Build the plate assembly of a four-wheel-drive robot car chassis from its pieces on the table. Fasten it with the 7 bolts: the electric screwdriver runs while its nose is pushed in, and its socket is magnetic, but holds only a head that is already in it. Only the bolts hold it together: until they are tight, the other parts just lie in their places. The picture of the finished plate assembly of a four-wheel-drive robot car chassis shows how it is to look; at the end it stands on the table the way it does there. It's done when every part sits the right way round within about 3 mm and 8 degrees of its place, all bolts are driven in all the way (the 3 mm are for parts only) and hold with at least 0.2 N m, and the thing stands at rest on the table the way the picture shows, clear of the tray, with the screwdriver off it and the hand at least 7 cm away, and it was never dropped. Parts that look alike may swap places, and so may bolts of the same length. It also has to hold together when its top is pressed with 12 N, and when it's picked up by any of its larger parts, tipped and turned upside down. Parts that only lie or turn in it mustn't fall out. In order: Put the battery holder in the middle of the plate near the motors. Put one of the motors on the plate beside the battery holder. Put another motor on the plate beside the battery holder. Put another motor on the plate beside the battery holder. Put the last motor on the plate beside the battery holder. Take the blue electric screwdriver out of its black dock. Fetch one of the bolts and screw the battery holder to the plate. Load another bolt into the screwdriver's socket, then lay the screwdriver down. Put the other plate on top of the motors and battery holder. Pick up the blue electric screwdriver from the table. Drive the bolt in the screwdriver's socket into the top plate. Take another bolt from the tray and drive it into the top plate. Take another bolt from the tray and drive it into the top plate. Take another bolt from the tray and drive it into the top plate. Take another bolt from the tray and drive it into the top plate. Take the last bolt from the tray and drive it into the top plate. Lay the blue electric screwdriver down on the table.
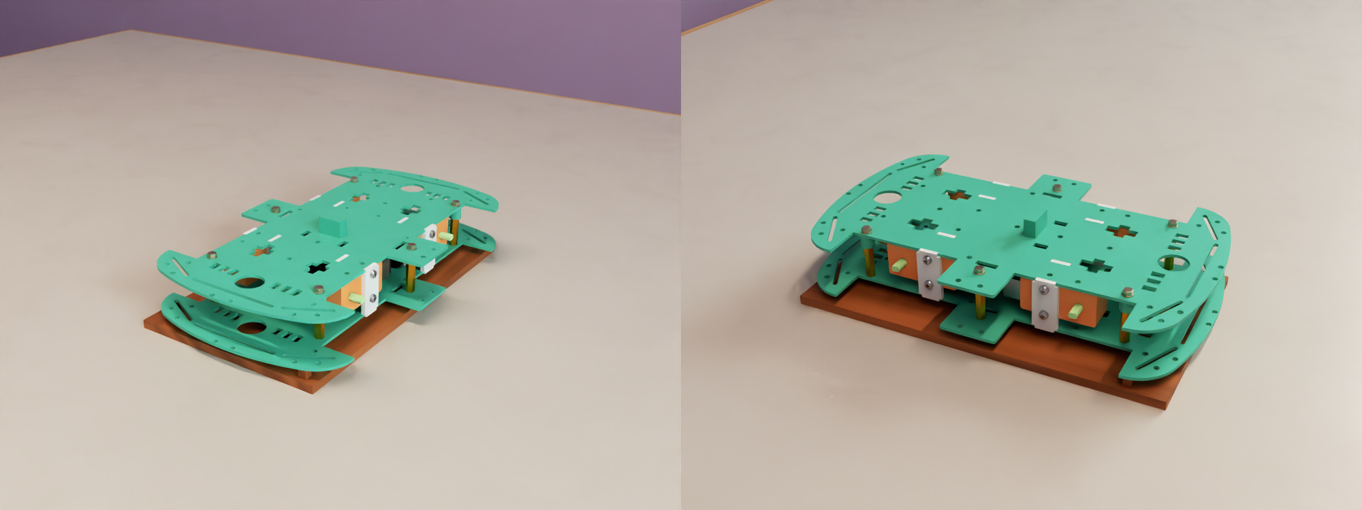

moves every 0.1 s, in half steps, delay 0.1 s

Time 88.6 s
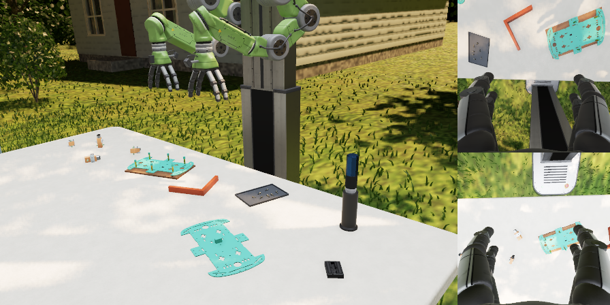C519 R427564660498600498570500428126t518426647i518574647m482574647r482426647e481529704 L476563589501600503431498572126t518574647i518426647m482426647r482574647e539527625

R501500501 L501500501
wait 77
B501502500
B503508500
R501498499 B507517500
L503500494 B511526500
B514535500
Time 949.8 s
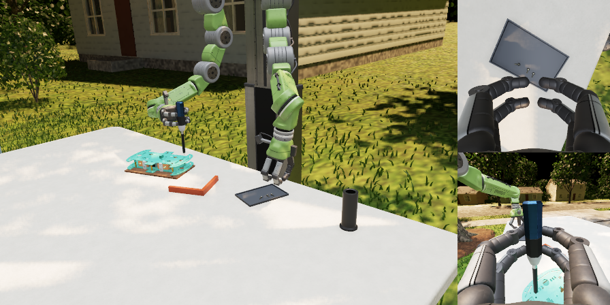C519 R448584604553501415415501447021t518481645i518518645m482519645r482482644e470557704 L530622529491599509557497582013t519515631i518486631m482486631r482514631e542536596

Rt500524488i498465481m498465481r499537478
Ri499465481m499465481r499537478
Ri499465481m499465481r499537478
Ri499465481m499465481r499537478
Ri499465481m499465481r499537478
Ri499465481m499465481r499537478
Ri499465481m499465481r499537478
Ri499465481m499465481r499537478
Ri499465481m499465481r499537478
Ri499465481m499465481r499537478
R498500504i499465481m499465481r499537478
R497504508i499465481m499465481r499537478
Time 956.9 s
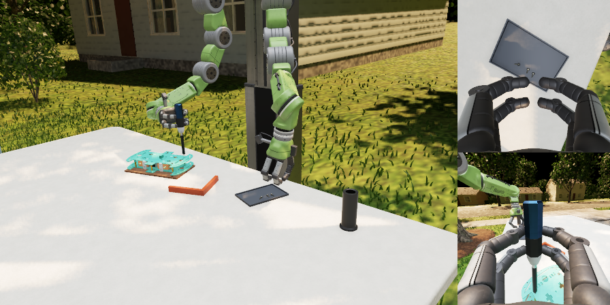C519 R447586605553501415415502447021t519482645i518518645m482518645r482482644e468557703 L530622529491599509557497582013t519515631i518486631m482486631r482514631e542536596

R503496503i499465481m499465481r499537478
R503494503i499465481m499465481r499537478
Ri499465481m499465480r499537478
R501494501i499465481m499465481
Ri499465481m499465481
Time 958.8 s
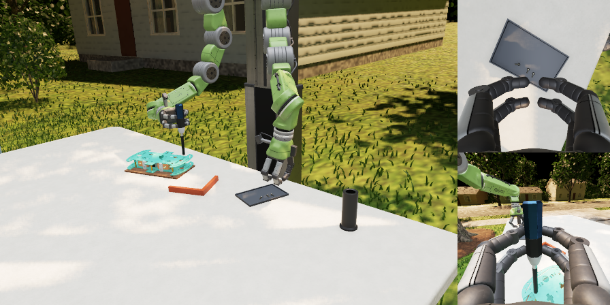C519 R447586605553501415415502447021t519481645i518518645m482519645r482482644e469557703 L530622529491599509557497582013t519515631i518486631m482486631r482514631e542536596

R500500503i499465481m499465481
Ri499465481m499465481
Ri499465481m499465481
Ri499465481m499465481
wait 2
R500500503
R500508503
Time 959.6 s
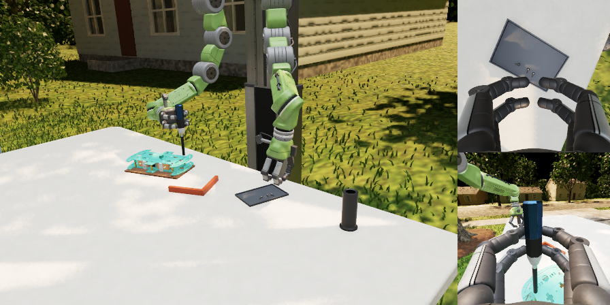C519 R447587605553501415415502447021t519481645i518518645m482519645r482482644e469557703 L530622529491599509557497582013t519515631i518486631m482486631r482514631e542536596

R501512501
R503512503
hold
hold
hold
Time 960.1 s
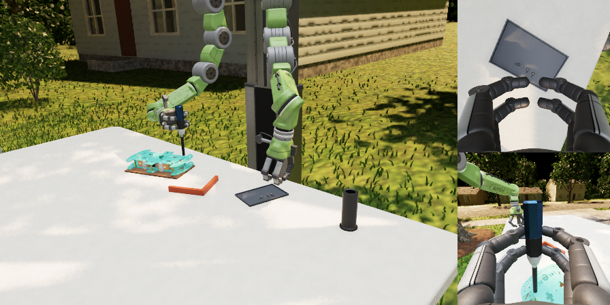C519 R447588605553501415415501447021t519482645i518518645m482518645r482482644e468557703 L530622529491599509557497582013t519515631i518486631m482486631r482514631e542536596

R503508503
hold
hold
hold
R503508503
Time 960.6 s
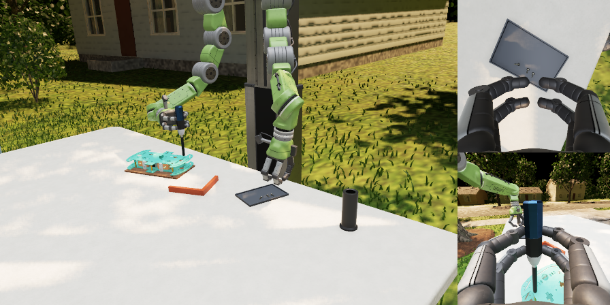C519 R447588605553501415415501447021t519482645i518518645m482518645r482482644e468557702 L530622529491599509557497582013t519515631i518486631m482486631r482514631e542536596

hold
hold
R501508504
hold
hold
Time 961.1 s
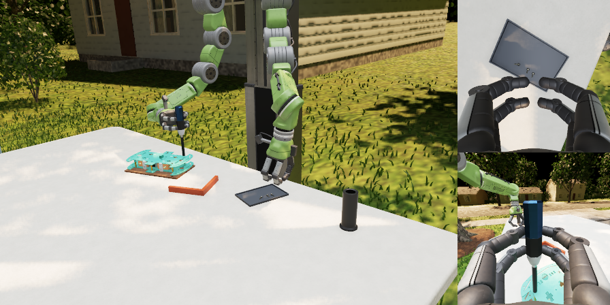C519 R447588605553501415415501447021t519482645i518519645m482518645r482482644e467557702 L530622529491599509557497582013t519515631i518486631m482486631r482514631e542536596

hold
R503508503
hold
R504508504
R504508504
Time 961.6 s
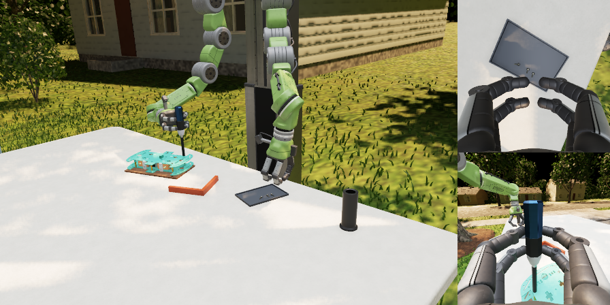C519 R447589605553501415415502447021t519482645i518519645m482518645r482482644e467557702 L530622529491599509557497582013t519515631i518486631m482486631r482514631e542536596

hold
R503508503
hold
hold
hold
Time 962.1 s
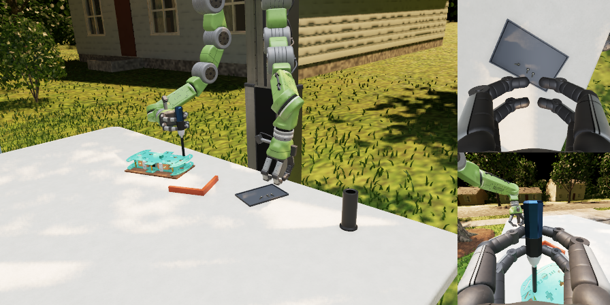C519 R447589605553501415415501447021t519482645i518519645m482518645r482482644e467557702 L530622529491599509557497582013t519515631i518486631m482486631r482514631e542536596

R504508504
hold
Rt499521490i500461477m500462478r500534481
R500508503i500460475m500461476r500533482
Ri500461477m500462478r500535481
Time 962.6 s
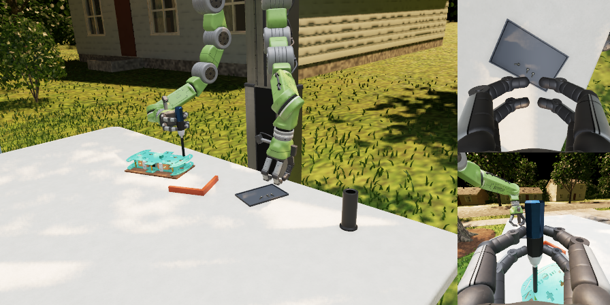C519 R447589605553501415415501447021t519483644i518520646m482520646r482483643e467557702 L530622529491599509557497582013t519515631i518486631m482486631r482514631e542536596

R503508503500500500500i500463479m500464480r500536480
Rt500524489i500464480r500537479
hold
Re507514505
hold
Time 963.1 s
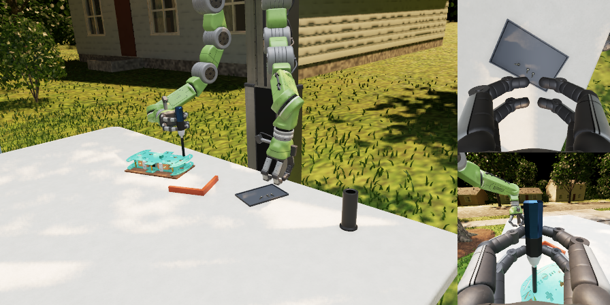C519 R447589605553500415415501447021t519482645i518519645m482518645r482482644e467557702 L530622529491599509557497582013t519515631i518486631m482486631r482514631e542536596

hold
hold
hold
hold
hold
hold
hold
Rt499524488
hold
hold
hold
hold
hold
hold
hold
hold
hold
hold
hold
hold
hold
Ri500464479
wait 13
Rr500536480
hold
hold
hold
R503504506
R503502506
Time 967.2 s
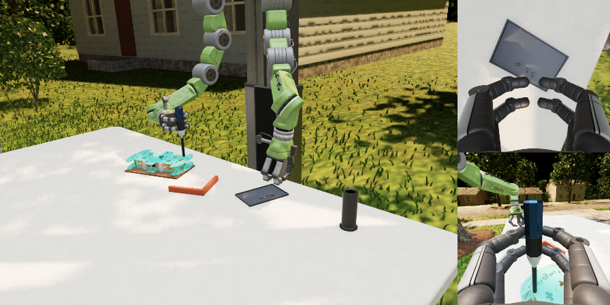C519 R447589605553500415415501447021t519482645i518519645m482518645r482482644e468559702 L530622529491599509557497582013t519515631i518486631m482486631r482514631e542537596

R498500507497500494500
R491500508496500487500
R481504512495500480500
R472506514493500474500
R468510515492500470500
